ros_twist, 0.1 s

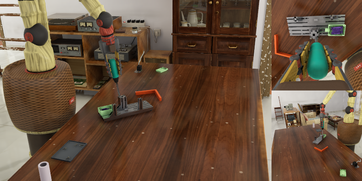R 479 -5 237, 7 12 -99, -74 -66 -13, 36. Base. Camera 1083 -1502 809, -29 87 -39, 95 29 -4

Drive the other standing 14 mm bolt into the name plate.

twist: {linear: {x: 0.000, y: 0.000, z: 0.000}, angular: {x: 0.00, y: 0.00, z: 0.00}}
gripper: {position: 0.000}
cmd_vel: {linear: {x: 0.000, y: 0.000}, angular: {z: 0.00}}
